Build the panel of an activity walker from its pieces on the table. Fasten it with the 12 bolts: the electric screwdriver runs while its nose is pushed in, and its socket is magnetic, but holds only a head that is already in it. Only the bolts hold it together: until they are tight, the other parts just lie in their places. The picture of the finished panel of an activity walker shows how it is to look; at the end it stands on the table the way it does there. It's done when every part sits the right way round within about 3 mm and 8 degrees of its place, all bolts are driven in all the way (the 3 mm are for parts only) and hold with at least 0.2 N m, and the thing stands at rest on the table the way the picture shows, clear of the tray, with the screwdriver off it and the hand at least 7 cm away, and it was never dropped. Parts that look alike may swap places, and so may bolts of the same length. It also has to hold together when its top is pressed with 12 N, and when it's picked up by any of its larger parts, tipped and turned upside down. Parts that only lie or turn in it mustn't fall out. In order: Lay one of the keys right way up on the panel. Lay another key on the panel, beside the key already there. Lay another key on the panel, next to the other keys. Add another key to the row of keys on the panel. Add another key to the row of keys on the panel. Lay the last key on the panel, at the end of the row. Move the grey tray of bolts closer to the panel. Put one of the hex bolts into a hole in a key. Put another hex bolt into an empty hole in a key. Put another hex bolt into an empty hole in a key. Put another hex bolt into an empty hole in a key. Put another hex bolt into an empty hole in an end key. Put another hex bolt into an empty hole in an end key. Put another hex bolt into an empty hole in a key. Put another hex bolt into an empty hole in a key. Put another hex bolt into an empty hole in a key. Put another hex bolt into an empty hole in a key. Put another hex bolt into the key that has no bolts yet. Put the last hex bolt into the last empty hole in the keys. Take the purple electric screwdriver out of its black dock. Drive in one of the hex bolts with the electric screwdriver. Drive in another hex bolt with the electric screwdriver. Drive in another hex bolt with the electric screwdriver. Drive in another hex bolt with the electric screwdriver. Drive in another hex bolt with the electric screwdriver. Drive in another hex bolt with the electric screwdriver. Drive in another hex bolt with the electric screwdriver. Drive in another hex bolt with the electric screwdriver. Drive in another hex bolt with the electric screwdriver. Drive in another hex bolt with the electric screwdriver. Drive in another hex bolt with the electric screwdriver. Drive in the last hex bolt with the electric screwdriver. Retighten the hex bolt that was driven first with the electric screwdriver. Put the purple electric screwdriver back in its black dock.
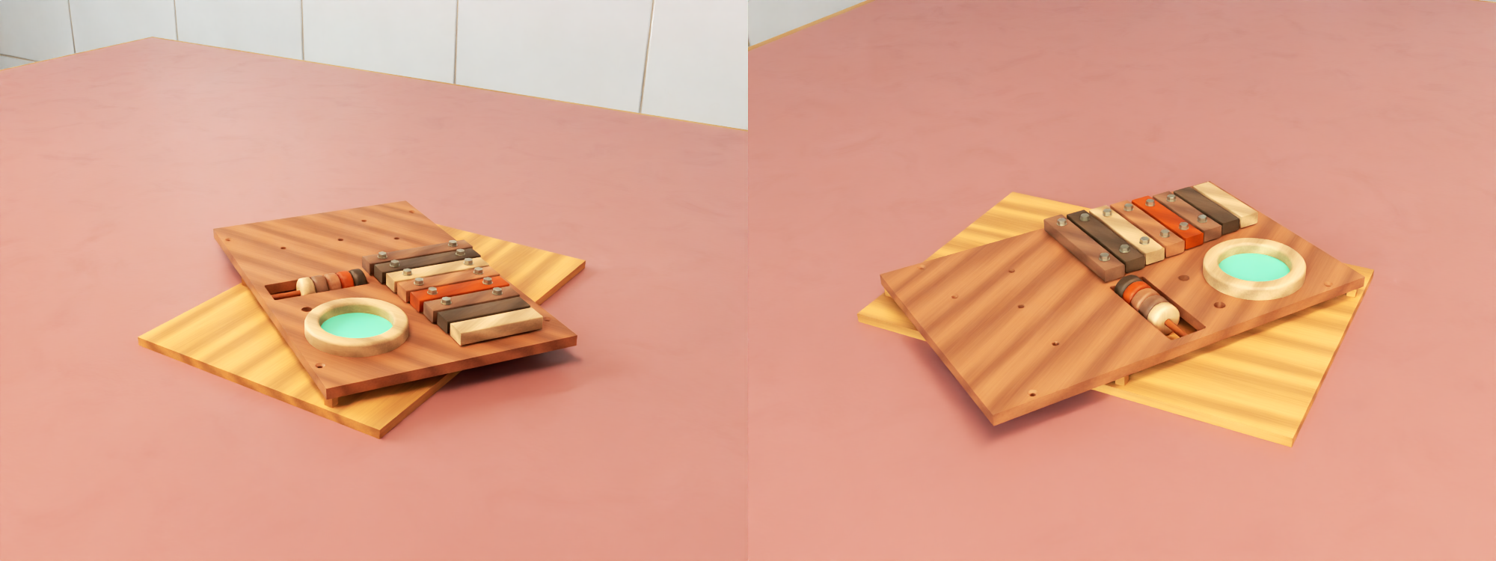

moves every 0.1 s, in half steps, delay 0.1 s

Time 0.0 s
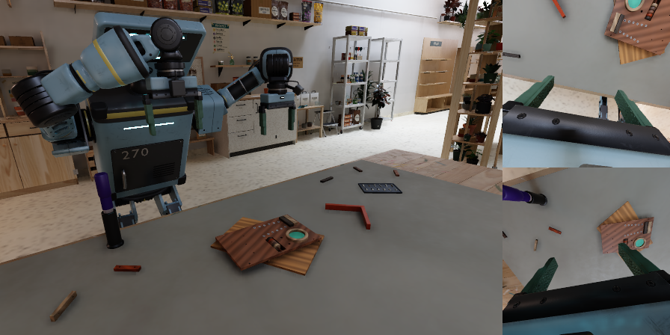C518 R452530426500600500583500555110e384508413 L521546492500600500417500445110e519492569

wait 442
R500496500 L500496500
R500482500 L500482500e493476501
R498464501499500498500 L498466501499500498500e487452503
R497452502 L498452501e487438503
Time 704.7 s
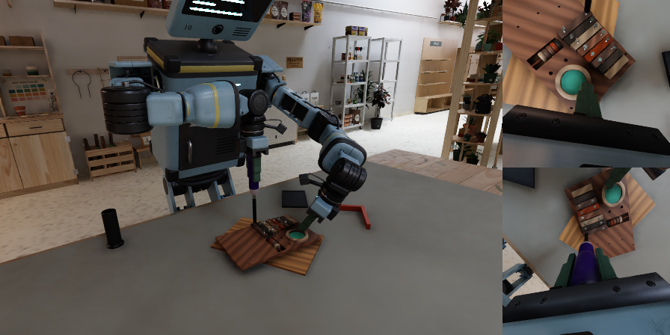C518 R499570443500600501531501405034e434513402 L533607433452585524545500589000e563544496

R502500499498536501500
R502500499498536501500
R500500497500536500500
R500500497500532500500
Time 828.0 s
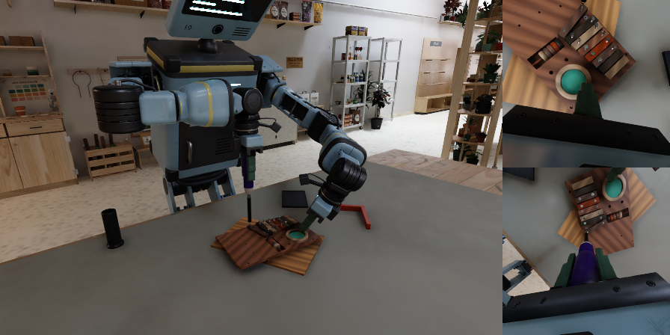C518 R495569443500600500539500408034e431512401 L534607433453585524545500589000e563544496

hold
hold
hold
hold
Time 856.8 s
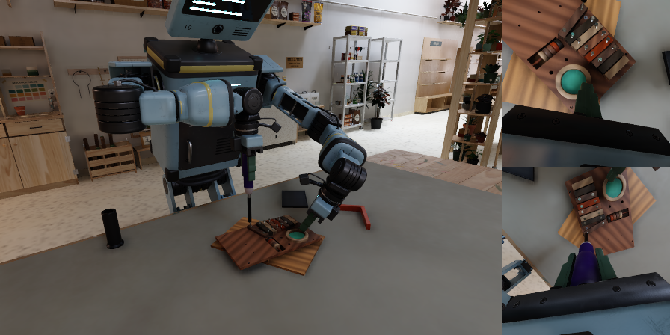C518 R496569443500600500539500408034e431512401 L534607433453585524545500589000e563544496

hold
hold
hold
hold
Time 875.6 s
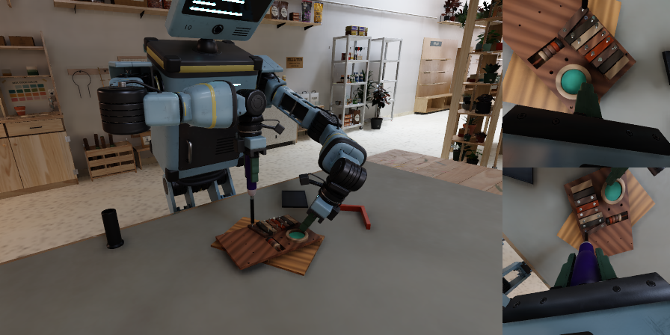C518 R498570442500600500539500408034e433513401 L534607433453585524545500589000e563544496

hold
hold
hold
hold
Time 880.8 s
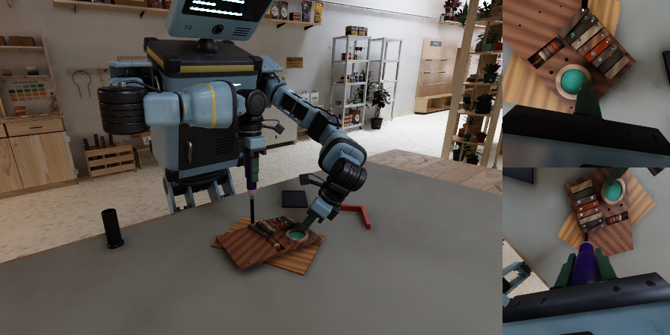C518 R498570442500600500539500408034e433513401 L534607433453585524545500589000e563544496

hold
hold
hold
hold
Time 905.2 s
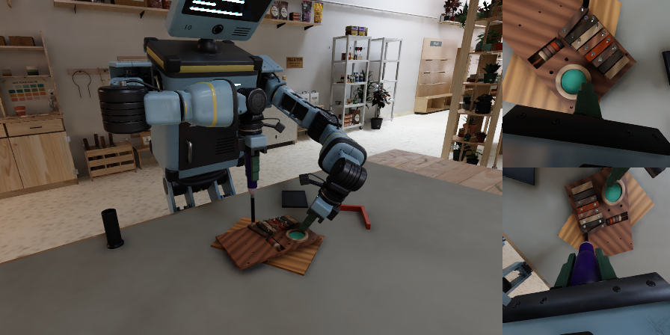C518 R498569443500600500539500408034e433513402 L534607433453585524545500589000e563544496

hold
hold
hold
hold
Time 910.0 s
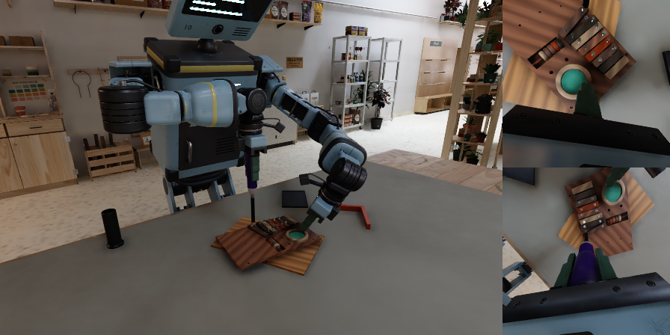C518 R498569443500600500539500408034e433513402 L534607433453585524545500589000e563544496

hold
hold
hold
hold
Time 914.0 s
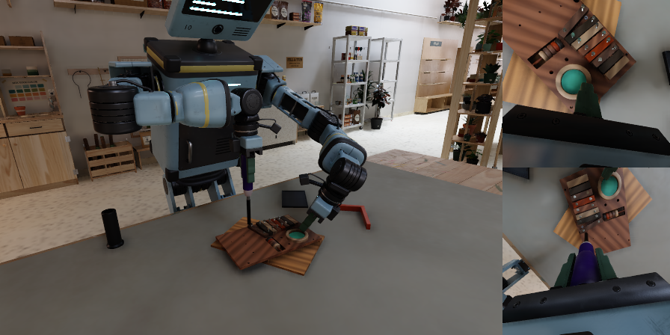C518 R495569439500600500539500408034e429512400 L534607433453585524545500589000e563544496

hold
hold
hold
hold
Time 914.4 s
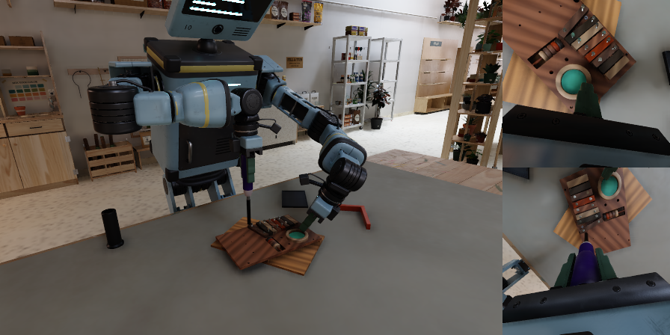C518 R495569439500600500539500408034e429512400 L534607433453585524545500589000e563544496

hold
hold
hold
hold
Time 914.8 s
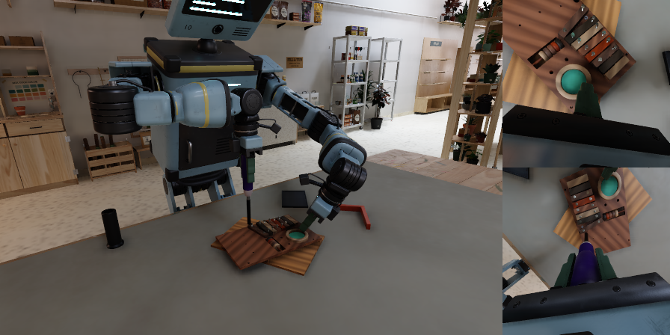C518 R495569439500600500539500408034e429512400 L534607433453585524545500589000e563544496

hold
hold
hold
hold
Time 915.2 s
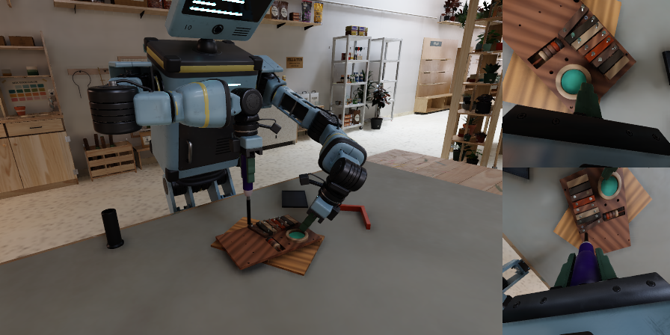C518 R495569439500600500539500408034e429512400 L534607433453585524545500589000e563544496

hold
hold
hold
hold
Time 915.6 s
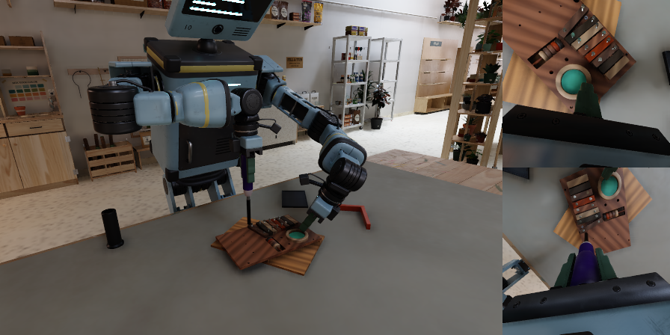C518 R495569439500600500539500408034e429512400 L534607433453585524545500589000e563544496

hold
hold
hold
hold
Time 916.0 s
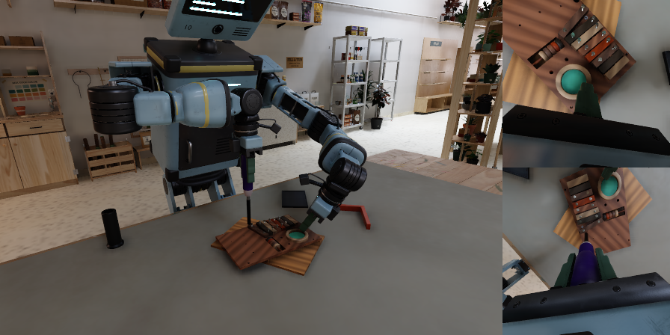C518 R495569439500600500539500408034e429512400 L534607433453585524545500589000e563544496

hold
hold
R503500500
R505500503
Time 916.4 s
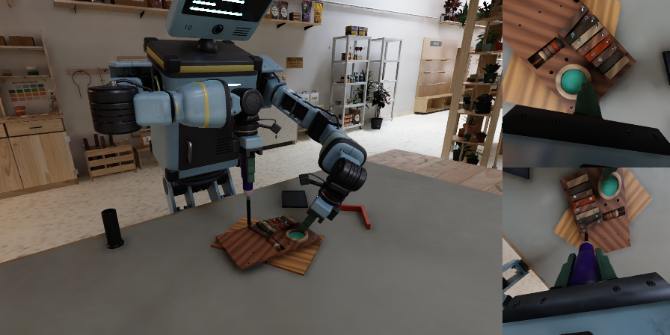C518 R495569439500600500539500408034e429512400 L534607433453585524545500589000e563544496

R506500508
R509500511
R510502510
R507502505
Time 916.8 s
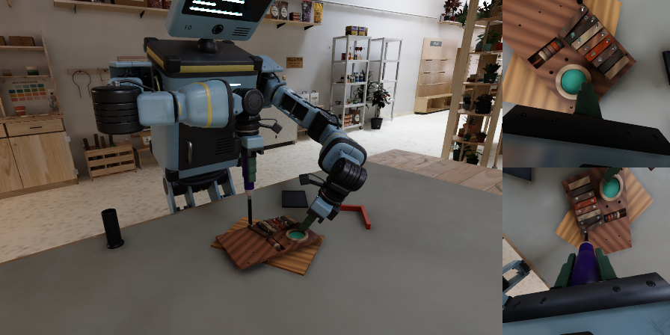C518 R496569441500600500539500408034e431513401 L534607433453585524545500589000e563544496

R501502502
R500502500
R502502499
R502502499
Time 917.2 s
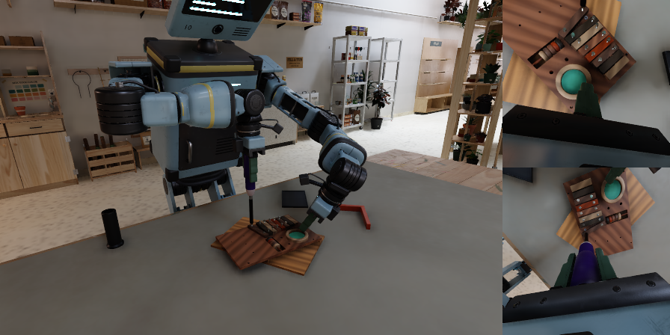C518 R497570442500600500539500408034e431513401 L534607433453585524545500589000e563544496

hold
hold
hold
hold
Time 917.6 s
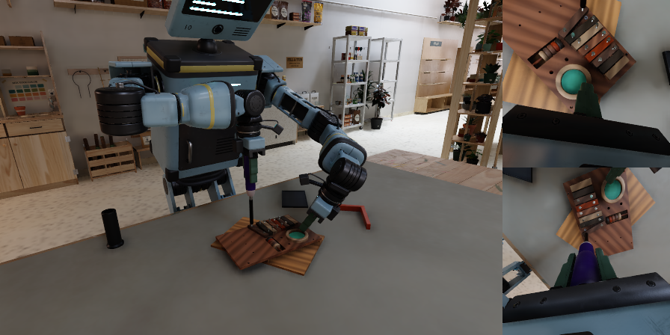C518 R497570442500600500539500408034e431513401 L534607433453585524545500589000e563544496

hold
hold
hold
hold
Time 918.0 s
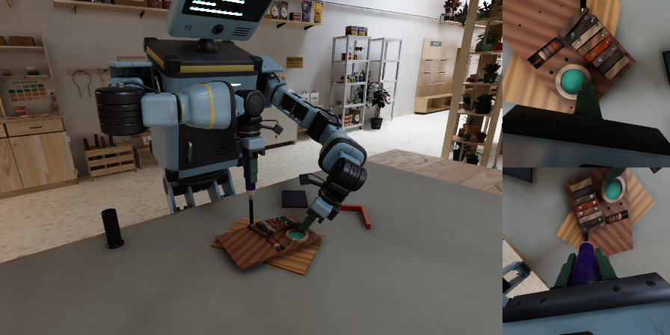C518 R497570442500600500539500408034e431513401 L534607433453585524545500589000e563544496

hold
hold
hold
hold
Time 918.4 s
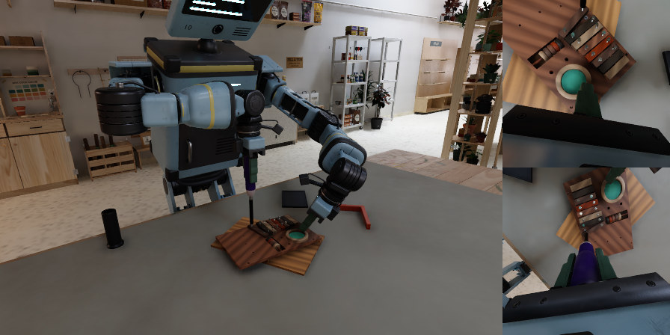C518 R497570442500600500539500408034e431513401 L534607433453585524545500589000e563544496

hold
hold
hold
hold
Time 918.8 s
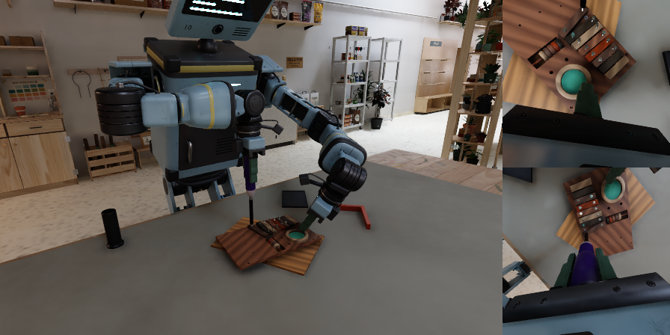C518 R497570442500600500539500408034e431513401 L534607433453585524545500589000e563544496

hold
hold
hold
hold
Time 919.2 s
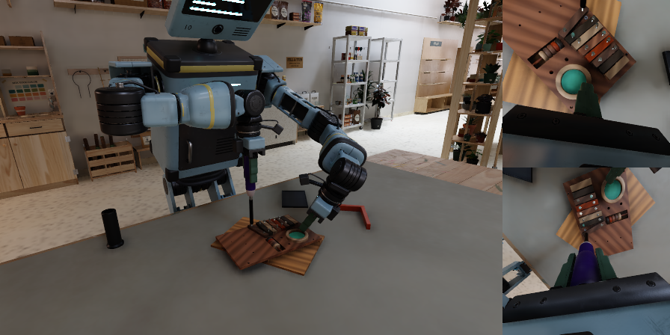C518 R497570442500600500539500408034e431513401 L534607433453585524545500589000e563544496

hold
hold
hold
hold
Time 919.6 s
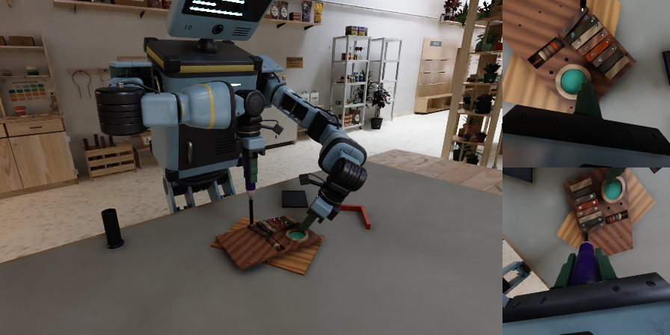C518 R497570442500600500539500408034e431513401 L534607433453585524545500589000e563544496

hold
hold
hold
hold
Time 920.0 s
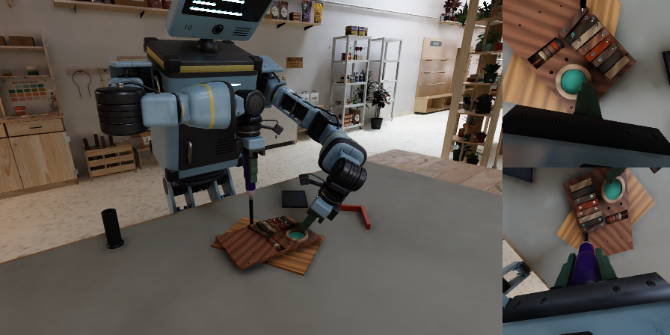C518 R497570442500600500539500408034e431513401 L534607433453585524545500589000e563544496

hold
hold
hold
hold
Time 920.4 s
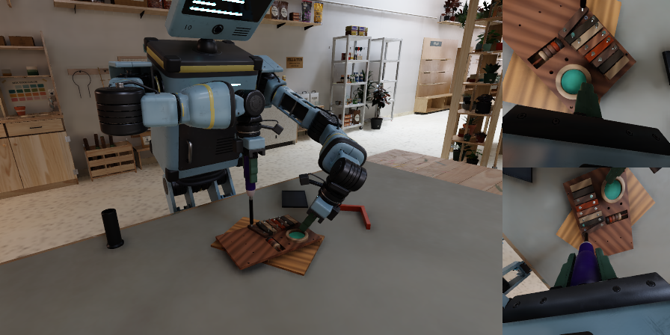C518 R497570442500600500539500408034e431513401 L534607433453585524545500589000e563544496

hold
hold
hold
hold
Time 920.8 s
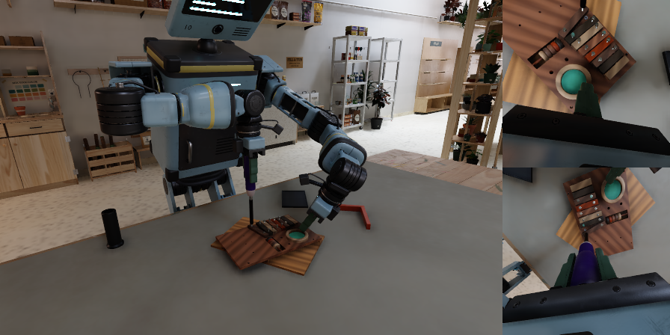C518 R497570442500600500539500408034e431513401 L534607433453585524545500589000e563544496

hold
hold
hold
hold
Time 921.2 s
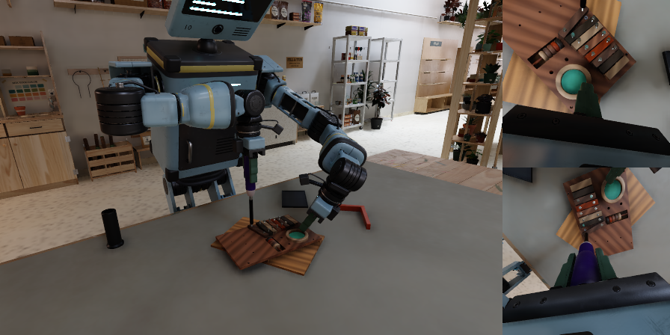C518 R497570442500600500539500408034e431513401 L534607433453585524545500589000e563544496

hold
hold
hold
hold
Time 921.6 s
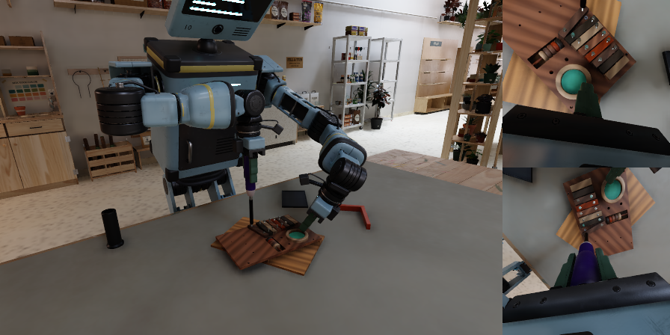C518 R497570442500600500539500408034e431513401 L534607433453585524545500589000e563544496

hold
hold
hold
hold
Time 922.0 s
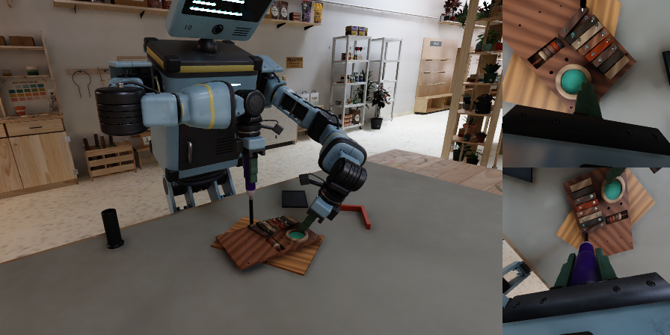C518 R497570442500600500539500408034e431513401 L534607433453585524545500589000e563544496

hold
hold
hold
hold
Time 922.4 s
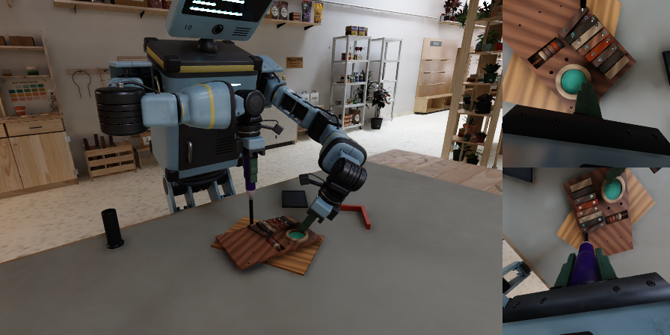C518 R497570442500600500539500408034e431513401 L534607433453585524545500589000e563544496

hold
hold
hold
hold
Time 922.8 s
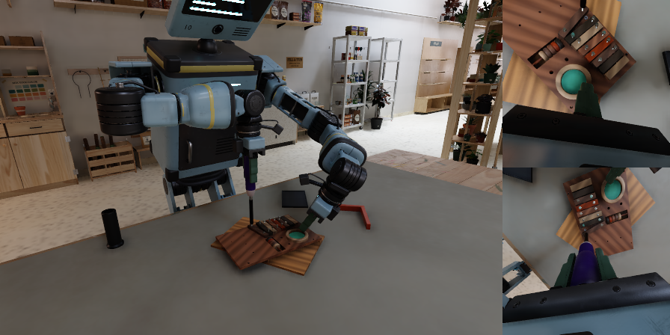C518 R497570442500600500539500408034e431513401 L534607433453585524545500589000e563544496

hold
hold
hold
hold
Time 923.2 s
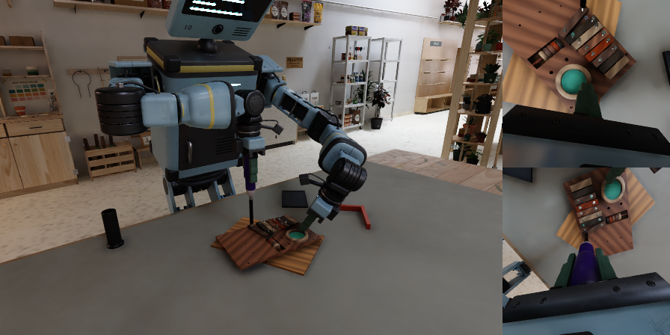C518 R497570442500600500539500408034e431513401 L534607433453585524545500589000e563544496

hold
hold
hold
hold
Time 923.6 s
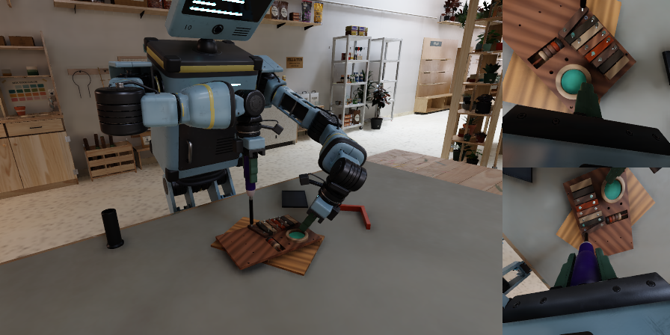C518 R497570442500600500539500408034e431513401 L534607433453585524545500589000e563544496

hold
hold
hold
hold
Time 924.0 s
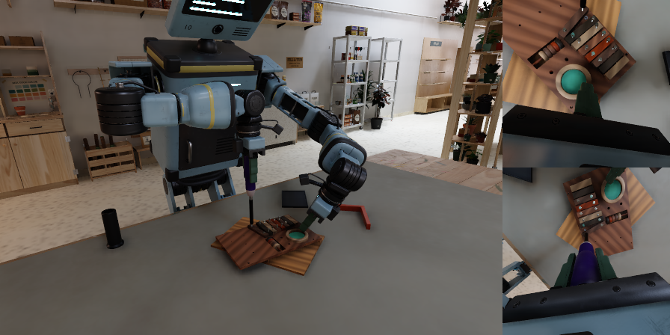C518 R497570442500600500539500408034e431513401 L534607433453585524545500589000e563544496

hold
hold
hold
hold
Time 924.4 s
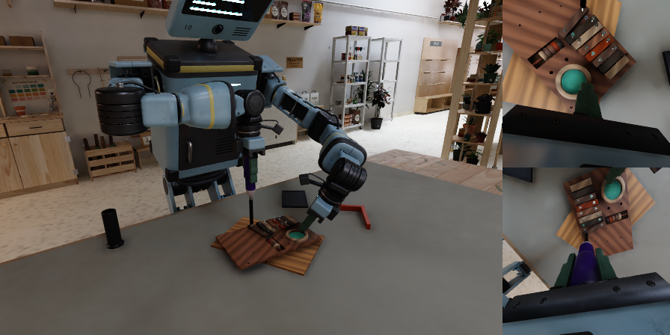C518 R497570442500600500539500408034e431513401 L534607433453585524545500589000e563544496

hold
hold
hold
hold
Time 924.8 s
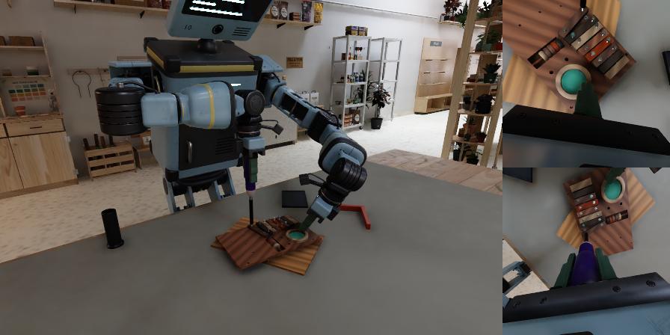C518 R497570442500600500539500408034e431513401 L534607433453585524545500589000e563544496

hold
hold
hold
R500502497
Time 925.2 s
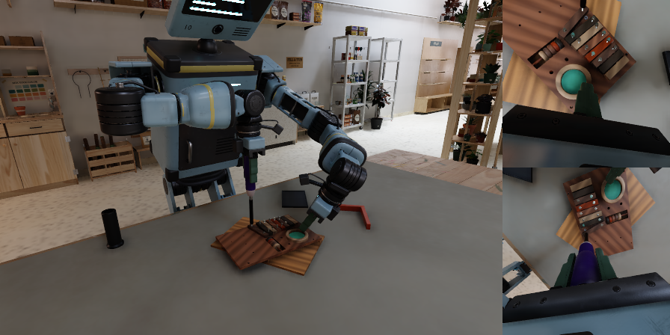C518 R497570442500600500539500408034e431513401 L534607433453585524545500589000e563544496

hold
hold
hold
hold
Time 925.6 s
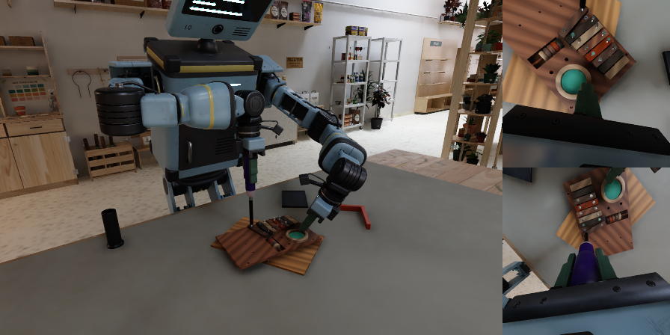C518 R497571442500600500539500408034e431514401 L534607433453585524545500589000e563544496

hold
hold
hold
hold
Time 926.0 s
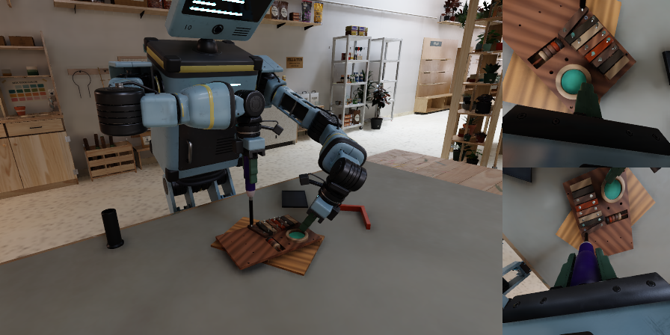C518 R497571442500600500539500408034e431514401 L534607433453585524545500589000e563544496

hold
hold
hold
hold
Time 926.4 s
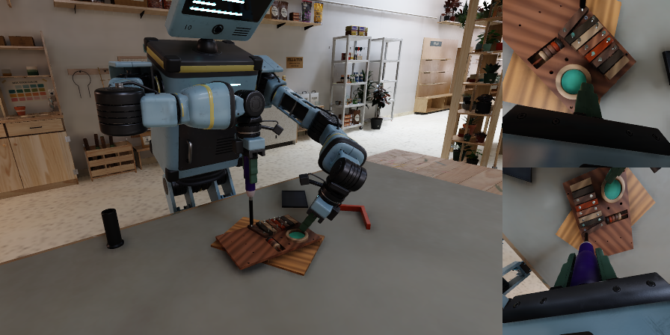C518 R497571442500600500539500408034e431514401 L534607433453585524545500589000e563544496

hold
hold
hold
hold
